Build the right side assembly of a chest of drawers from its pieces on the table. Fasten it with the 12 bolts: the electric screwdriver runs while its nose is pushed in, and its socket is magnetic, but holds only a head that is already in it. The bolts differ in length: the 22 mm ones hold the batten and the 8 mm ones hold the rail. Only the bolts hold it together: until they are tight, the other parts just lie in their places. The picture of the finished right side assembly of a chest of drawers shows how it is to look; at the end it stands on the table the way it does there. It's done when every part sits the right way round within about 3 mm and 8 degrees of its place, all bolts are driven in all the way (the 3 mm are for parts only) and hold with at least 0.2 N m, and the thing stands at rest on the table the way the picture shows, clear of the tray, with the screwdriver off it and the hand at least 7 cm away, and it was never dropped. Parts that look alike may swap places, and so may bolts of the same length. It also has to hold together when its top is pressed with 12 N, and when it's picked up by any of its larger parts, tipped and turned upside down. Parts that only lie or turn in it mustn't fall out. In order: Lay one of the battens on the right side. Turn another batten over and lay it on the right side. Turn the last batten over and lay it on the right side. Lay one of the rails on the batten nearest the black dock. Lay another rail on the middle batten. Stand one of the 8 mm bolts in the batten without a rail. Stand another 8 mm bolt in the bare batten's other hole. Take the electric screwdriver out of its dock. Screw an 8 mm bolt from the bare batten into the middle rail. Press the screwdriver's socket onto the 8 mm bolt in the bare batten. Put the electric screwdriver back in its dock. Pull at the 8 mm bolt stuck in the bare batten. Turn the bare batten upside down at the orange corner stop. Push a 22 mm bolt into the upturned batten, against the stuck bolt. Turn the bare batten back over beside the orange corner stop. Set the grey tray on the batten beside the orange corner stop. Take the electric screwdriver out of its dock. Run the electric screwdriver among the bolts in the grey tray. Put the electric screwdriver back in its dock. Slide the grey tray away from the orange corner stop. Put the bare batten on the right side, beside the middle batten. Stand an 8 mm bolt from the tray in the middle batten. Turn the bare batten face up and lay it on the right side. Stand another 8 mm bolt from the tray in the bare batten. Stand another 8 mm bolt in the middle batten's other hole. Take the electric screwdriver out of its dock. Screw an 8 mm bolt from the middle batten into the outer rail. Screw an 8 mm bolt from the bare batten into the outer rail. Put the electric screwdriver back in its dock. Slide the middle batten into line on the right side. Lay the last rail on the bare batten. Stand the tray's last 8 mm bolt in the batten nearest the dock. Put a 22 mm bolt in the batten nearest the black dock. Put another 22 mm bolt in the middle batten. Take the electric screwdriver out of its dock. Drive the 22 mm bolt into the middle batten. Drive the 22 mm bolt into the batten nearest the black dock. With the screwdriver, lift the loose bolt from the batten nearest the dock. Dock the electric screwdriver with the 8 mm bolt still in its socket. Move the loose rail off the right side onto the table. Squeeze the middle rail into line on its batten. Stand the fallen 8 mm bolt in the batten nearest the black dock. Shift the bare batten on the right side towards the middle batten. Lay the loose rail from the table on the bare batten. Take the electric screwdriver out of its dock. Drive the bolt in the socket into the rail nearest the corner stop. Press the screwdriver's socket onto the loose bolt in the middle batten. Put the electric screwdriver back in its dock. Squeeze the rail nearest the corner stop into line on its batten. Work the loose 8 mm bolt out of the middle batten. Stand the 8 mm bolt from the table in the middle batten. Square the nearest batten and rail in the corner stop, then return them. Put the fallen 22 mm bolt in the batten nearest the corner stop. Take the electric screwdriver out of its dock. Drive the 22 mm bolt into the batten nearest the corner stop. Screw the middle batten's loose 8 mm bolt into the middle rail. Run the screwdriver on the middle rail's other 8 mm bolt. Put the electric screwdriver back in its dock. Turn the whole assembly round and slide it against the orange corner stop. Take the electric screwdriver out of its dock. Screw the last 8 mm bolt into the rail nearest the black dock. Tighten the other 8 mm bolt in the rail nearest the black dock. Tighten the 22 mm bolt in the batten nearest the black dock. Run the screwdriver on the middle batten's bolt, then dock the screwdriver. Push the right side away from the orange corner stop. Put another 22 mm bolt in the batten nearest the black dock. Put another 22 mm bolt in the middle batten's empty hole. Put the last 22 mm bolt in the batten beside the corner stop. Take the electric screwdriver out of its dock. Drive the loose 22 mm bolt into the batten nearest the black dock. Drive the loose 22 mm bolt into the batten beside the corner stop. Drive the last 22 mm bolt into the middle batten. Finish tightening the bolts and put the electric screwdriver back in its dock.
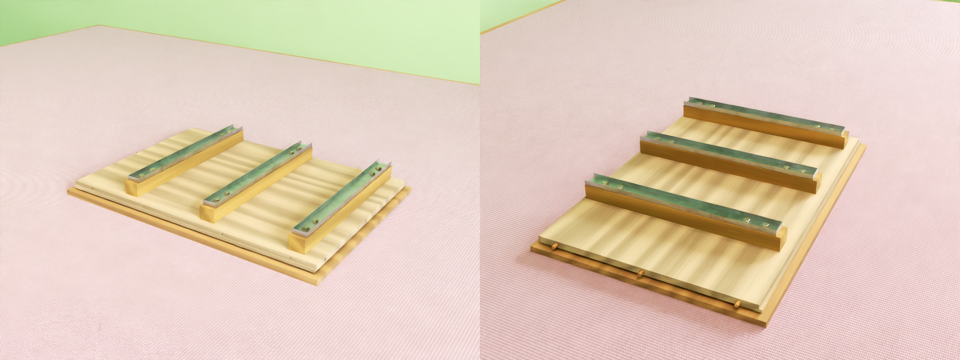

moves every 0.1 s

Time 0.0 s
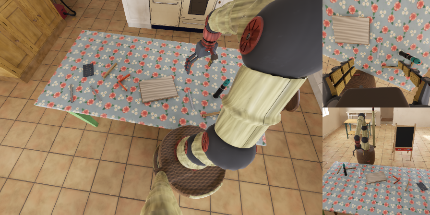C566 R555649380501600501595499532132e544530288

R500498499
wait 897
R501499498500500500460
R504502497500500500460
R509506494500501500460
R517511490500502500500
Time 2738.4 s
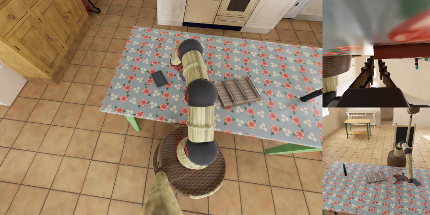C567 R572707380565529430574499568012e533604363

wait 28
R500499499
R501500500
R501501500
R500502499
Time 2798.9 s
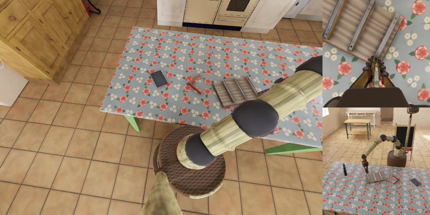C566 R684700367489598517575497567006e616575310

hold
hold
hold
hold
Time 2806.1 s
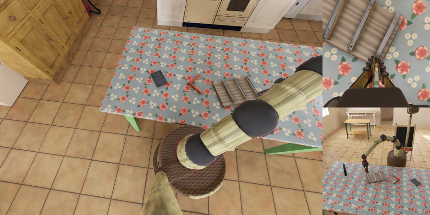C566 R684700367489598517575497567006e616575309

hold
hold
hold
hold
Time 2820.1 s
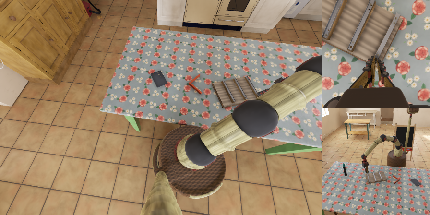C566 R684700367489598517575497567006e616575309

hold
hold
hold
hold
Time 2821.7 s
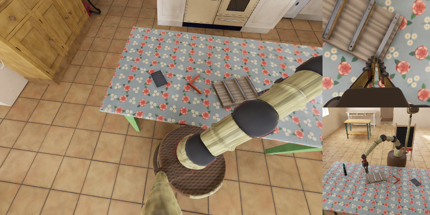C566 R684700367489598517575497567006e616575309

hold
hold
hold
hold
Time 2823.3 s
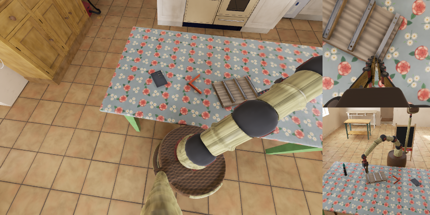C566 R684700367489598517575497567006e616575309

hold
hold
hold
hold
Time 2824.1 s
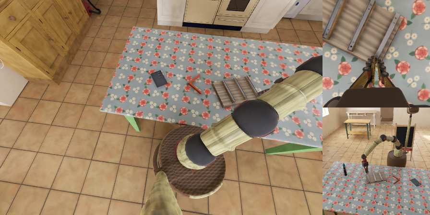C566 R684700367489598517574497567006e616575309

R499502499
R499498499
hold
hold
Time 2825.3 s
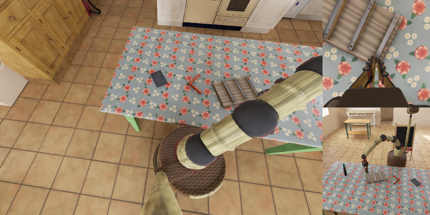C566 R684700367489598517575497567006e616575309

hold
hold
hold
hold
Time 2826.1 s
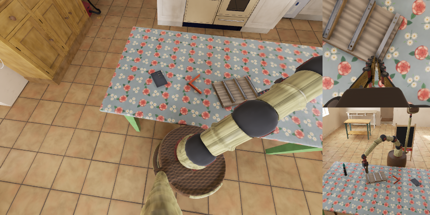C566 R684700367489598517575497567006e616575309

hold
hold
hold
hold
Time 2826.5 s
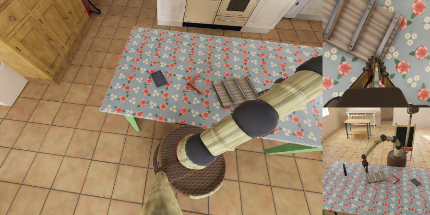C566 R684700367489598517575497567006e616575309

hold
hold
hold
hold
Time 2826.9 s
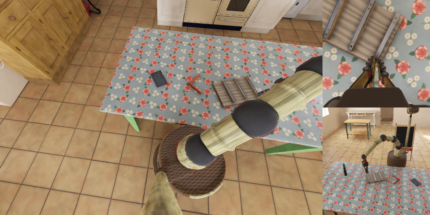C566 R684700367489598517575497567006e616575309

hold
hold
R499499499
hold
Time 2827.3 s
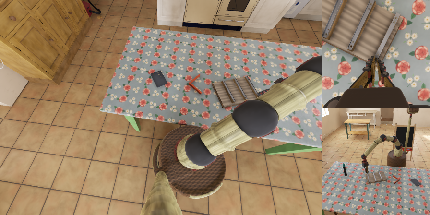C566 R684700367489598517575497567006e616575309

R499500499
R499501499
R499498499
hold
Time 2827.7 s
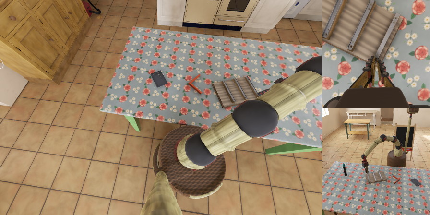C566 R684700367489598517575497567006e616575310

hold
hold
hold
hold
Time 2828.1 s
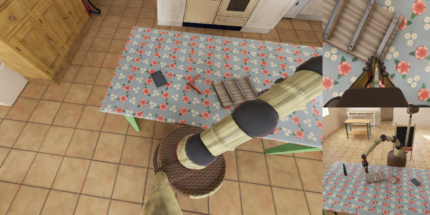C566 R684700367489598517575497567006e616575309

hold
hold
hold
hold
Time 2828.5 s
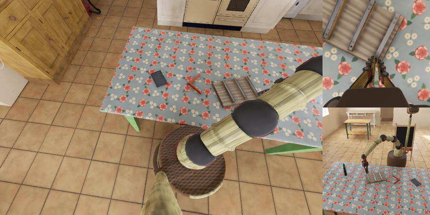C566 R684700367489598517575497567006e616575309

hold
hold
hold
hold
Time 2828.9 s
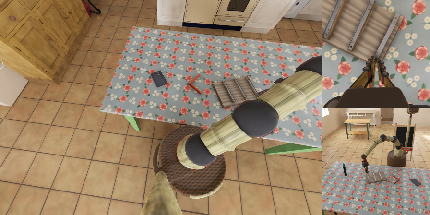C566 R684700367489598517575497567006e616575309

hold
hold
hold
hold
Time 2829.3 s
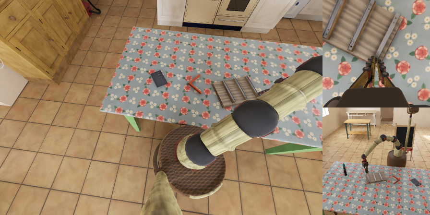C566 R684700367489598517575497567006e616575309

hold
hold
hold
hold
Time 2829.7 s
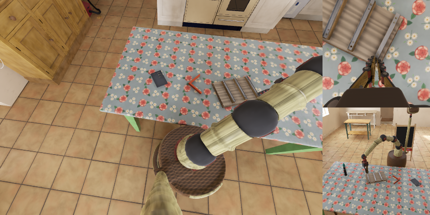C566 R684700367489598517575497567006e616575309

hold
hold
hold
hold
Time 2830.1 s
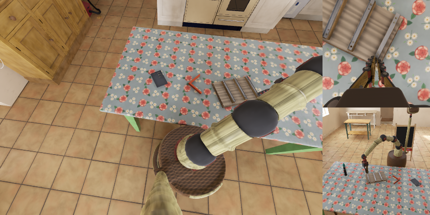C566 R684700367489598517575497567006e616575309

hold
hold
hold
hold
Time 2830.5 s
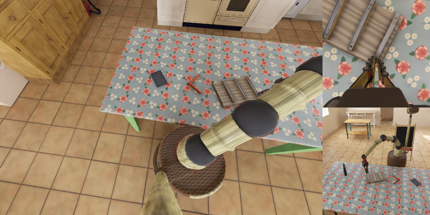C566 R684700367489598517575497567006e616575309

R499499499
R499500499
R499501499
R499498499
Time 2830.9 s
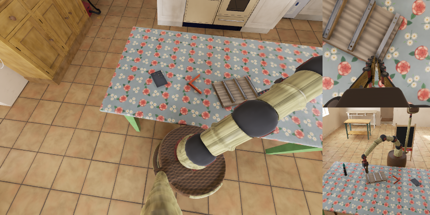C566 R684700367489598517574497567006e616575310

hold
hold
hold
hold
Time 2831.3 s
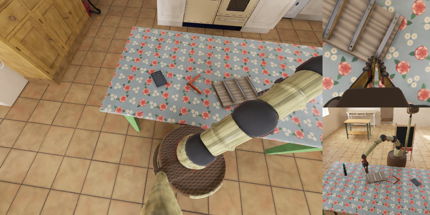C566 R684700367489598517575497567006e616575309

hold
hold
hold
hold
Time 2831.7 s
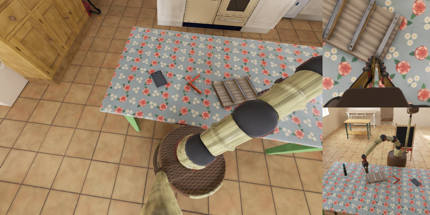C566 R684700367489598517575497567006e616575309

hold
hold
hold
hold
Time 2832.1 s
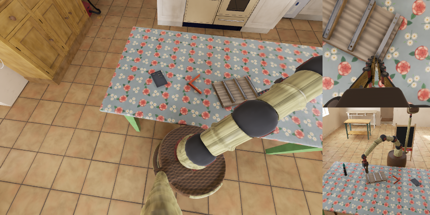C566 R684700367489598517575497567006e616575309

hold
hold
hold
hold
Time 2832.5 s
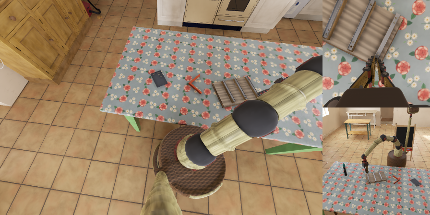C566 R684700367489598517575497567006e616575309

hold
hold
hold
hold
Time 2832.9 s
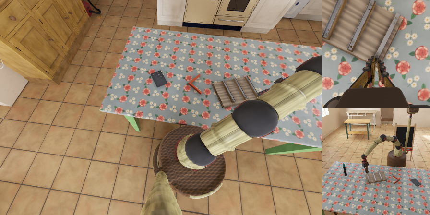C566 R684700367489598517575497567006e616575309

hold
hold
hold
hold
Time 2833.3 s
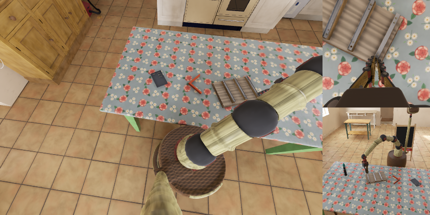C566 R684700367489598517575497567006e616575309

hold
hold
hold
hold
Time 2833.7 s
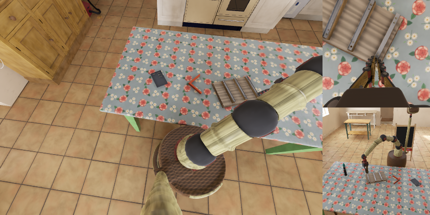C566 R684700367489598517575497567006e616575309

hold
R500499499
R500500499
R500501499
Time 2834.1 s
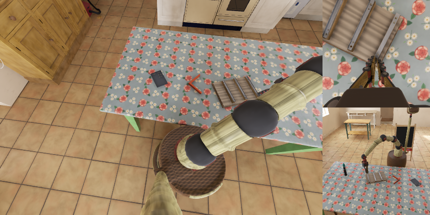C566 R684700367489598517574497567006e616575310

R499498499
hold
hold
hold
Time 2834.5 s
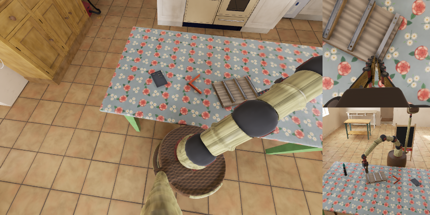C566 R684700367489598517575497567006e616575309

hold
hold
hold
hold
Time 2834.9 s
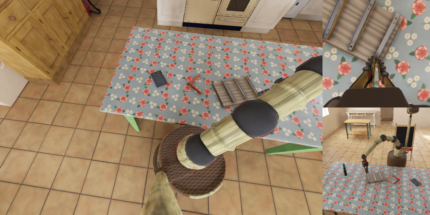C566 R684700367489598517575497567006e616575309

hold
hold
hold
hold
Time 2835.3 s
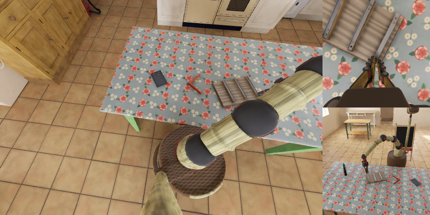C566 R684700367489598517575497567006e616575309

hold
hold
hold
hold
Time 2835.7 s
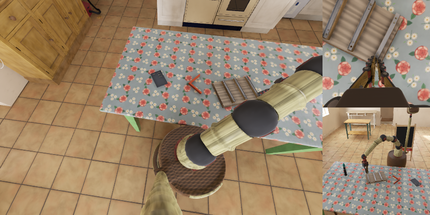C566 R684700367489598517575497567006e616575309

hold
hold
hold
hold
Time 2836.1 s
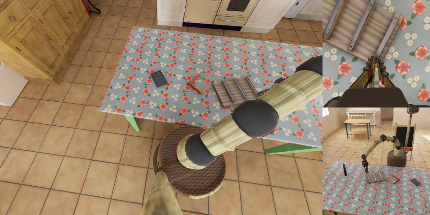C566 R684700367489598517575497567006e616575309

hold
hold
hold
hold
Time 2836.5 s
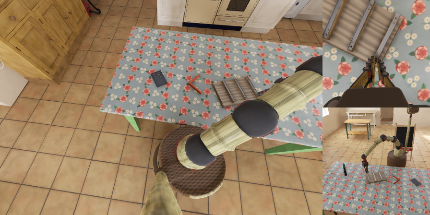C566 R684700367489598517575497567006e616575309

hold
hold
hold
hold
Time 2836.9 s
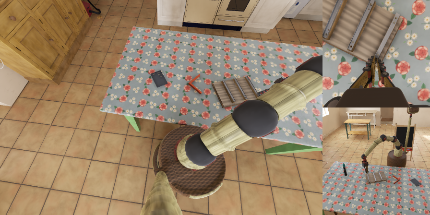C566 R684700367489598517575497567006e616575309

hold
R500499499
R500500499
R500501499
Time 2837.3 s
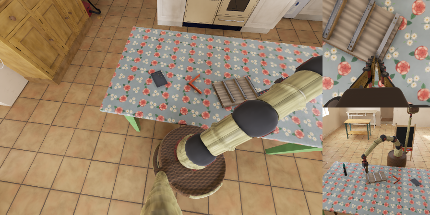C566 R684700367489598517574497567006e617575310

R499498499
hold
hold
hold
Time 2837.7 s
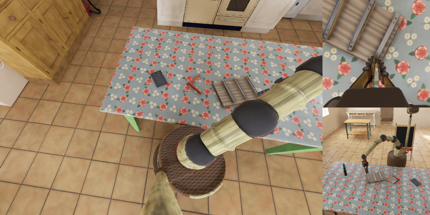C566 R684700367489598517575497567006e616575310

hold
hold
hold
hold
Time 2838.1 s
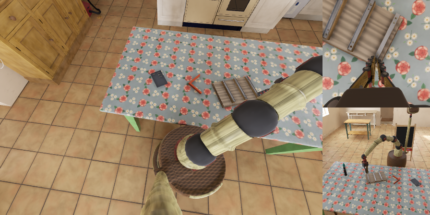C566 R684700367489598517575497567006e616575310

hold
hold
hold
hold
